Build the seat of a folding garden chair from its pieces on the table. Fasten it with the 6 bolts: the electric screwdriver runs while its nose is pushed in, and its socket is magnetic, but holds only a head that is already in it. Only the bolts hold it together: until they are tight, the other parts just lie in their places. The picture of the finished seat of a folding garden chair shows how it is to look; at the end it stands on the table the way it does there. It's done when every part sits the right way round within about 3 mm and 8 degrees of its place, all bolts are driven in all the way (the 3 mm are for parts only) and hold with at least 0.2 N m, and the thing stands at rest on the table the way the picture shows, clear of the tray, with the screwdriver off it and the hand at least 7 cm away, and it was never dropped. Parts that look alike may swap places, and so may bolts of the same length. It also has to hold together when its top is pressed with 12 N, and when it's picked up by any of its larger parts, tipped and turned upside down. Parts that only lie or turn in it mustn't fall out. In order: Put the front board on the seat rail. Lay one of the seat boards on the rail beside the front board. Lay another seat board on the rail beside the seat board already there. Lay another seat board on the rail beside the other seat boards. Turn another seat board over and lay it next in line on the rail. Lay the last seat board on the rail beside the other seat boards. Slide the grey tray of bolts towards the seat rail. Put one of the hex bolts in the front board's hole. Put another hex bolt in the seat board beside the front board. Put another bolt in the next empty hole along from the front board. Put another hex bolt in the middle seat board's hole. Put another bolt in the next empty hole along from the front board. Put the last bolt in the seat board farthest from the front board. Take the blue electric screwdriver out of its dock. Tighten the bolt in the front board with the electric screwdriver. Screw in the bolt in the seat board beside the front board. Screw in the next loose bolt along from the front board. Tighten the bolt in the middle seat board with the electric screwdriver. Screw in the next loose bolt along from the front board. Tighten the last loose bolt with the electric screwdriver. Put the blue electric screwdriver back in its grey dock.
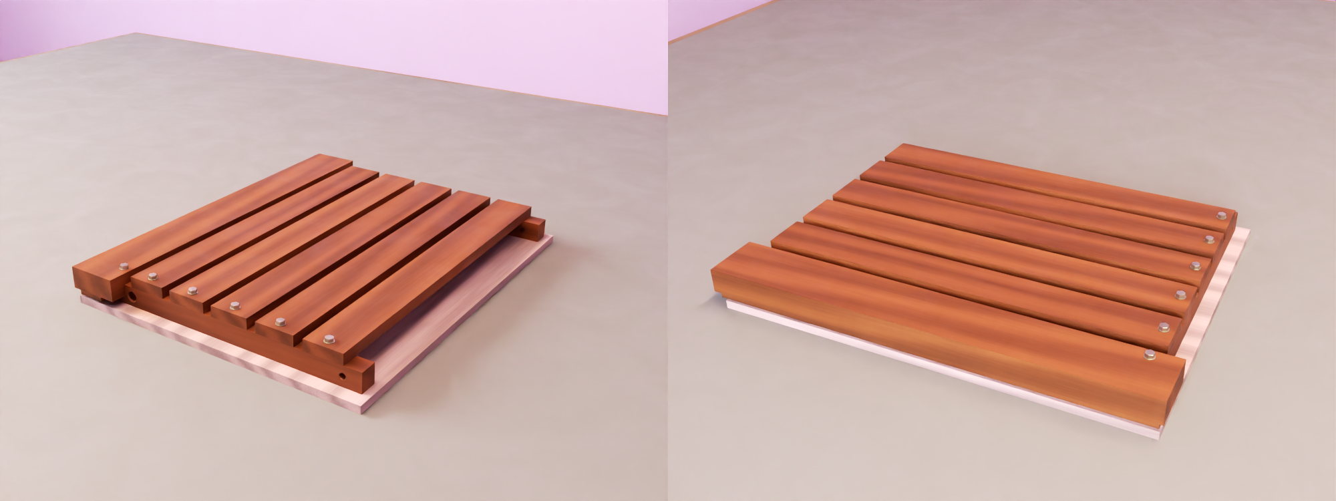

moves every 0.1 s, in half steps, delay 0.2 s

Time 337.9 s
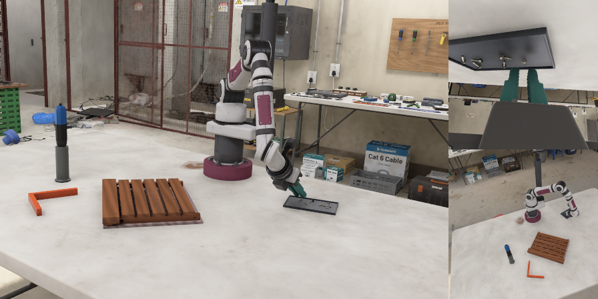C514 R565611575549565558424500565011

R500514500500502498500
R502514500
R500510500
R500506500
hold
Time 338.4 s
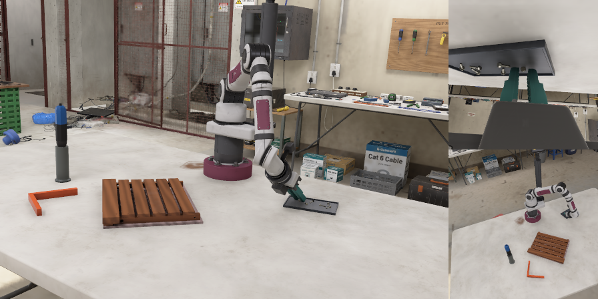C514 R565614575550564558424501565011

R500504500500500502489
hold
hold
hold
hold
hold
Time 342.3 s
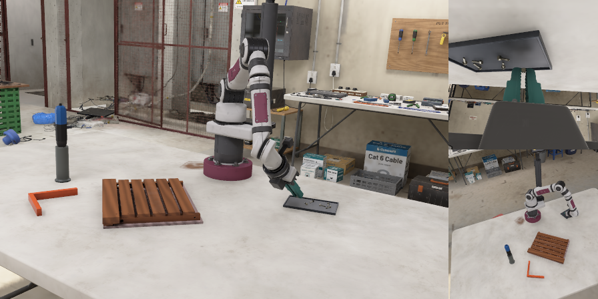C514 R562610573550567554426501567006

R417474453479522524500
R413478451479524526500
R408482446479524526500
R402484445480524528500
R400486447480524530500
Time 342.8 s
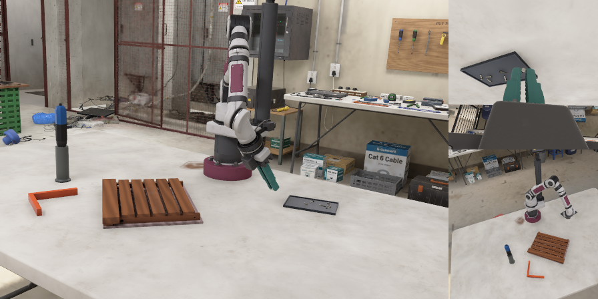C514 R540602561546584530441504581006

R399486451482526532500
R399488453484526532500
R399490451484526532500
R398494447486526532500
R396498447488526535500
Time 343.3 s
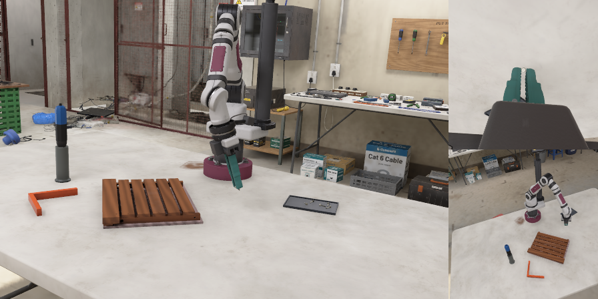C514 R514598548527596506460505592006

R393500452490526535500
R393500456490526535500
R392500460491526537500
R394500460493526537500
R394500460495526538500
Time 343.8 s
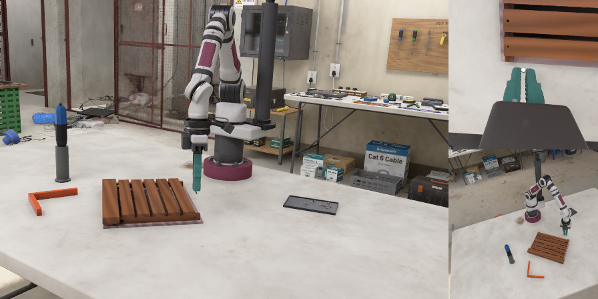C514 R486598535498600493481506598006

R395502456497526538500
R397504455497526536500
R401508455499526536500
R405514458502524534500
R418522465502520531500
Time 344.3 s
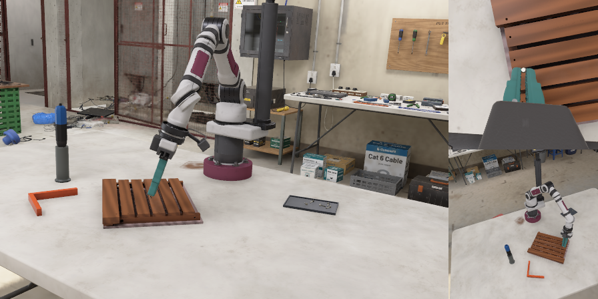C514 R458598524466594495503506600006

R438530476501514524500
R462530483500508516500
R483520492
R496512498
hold
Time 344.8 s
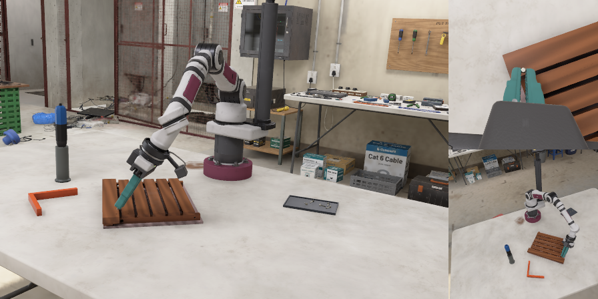C514 R441604517448585503516506598006

hold
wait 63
R498500498498504502500
R498500498494508503500
R499502496492512503500
R499502496494512503500
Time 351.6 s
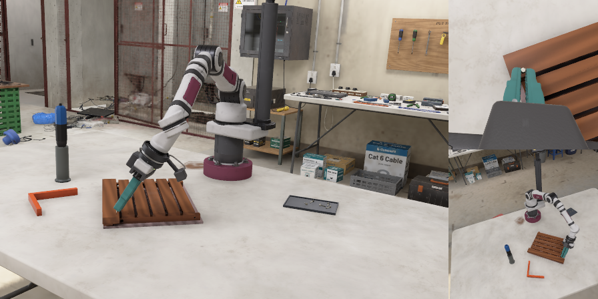C514 R441605516447585503517507598006

R498504498496508501500
R498506498
R500508500
R500506500
hold
